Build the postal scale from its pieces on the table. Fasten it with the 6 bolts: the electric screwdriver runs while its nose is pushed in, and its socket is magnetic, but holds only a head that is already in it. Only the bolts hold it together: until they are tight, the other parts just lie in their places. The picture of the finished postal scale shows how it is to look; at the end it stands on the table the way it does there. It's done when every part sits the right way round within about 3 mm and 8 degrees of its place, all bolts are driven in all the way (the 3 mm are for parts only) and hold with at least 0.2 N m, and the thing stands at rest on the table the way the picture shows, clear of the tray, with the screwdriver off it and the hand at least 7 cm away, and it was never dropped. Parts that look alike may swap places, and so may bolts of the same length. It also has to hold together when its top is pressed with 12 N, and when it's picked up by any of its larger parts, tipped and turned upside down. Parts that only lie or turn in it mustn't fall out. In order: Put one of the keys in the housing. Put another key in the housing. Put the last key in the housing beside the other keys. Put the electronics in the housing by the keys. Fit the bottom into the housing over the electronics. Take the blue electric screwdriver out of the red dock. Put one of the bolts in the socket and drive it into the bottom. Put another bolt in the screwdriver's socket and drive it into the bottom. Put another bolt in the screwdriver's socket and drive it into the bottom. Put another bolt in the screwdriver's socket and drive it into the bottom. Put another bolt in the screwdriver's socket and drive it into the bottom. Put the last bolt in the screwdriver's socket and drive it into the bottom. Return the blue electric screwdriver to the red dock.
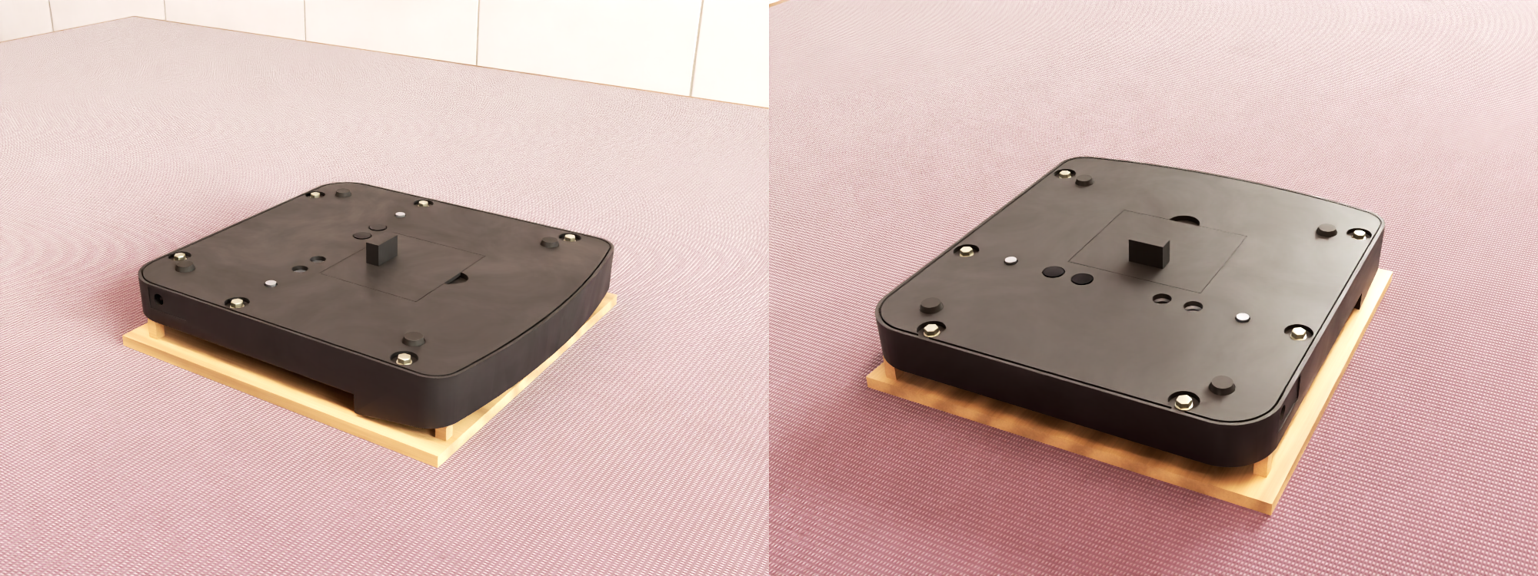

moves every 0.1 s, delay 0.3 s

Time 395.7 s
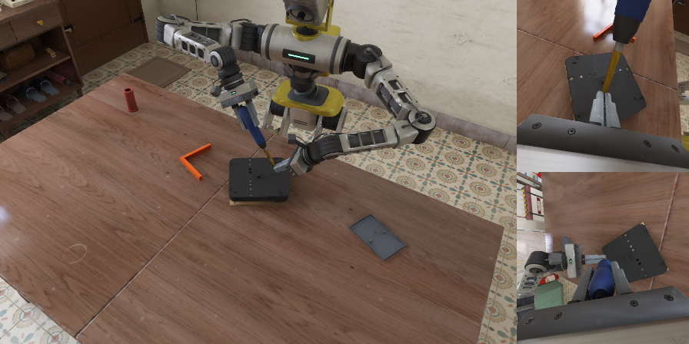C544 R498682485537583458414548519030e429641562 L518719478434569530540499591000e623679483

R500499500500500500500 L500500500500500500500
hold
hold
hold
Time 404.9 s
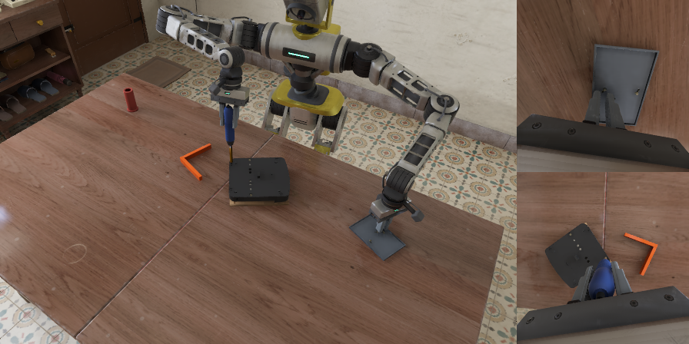C544 R479692499493597477405501531030e431634562 L601744436500600500412500453011e641670492

R499504501 L501500500499500500489
R499504500
R500504500
R500503501
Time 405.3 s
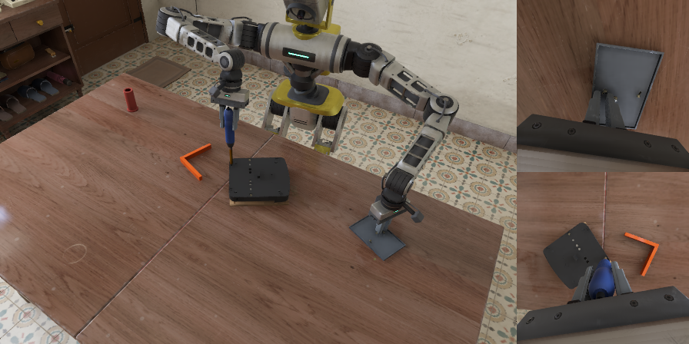C544 R479694499493597476405501531030e431635562 L601745436500600500412500453011e641671492

R500503501
hold
R500503501
hold
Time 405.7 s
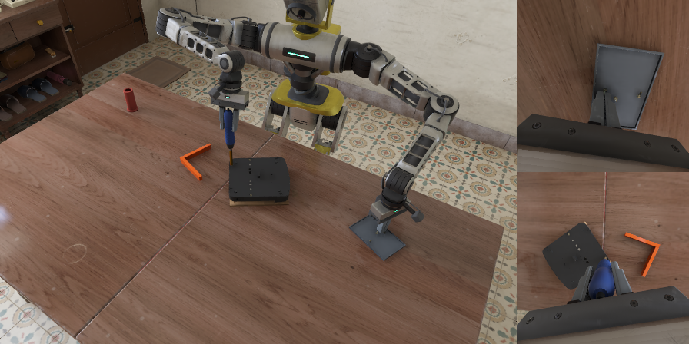C544 R479696499493597476405501531030e431636562 L601745436500600499412500453001e642671492

R500504500
hold
hold
R500503501
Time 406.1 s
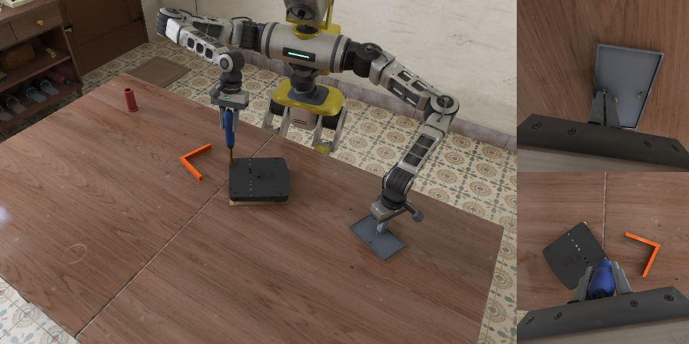C544 R479696499493597476405501531030e431636561 L601745436500600499412500453002e642671492

hold
hold
hold
hold
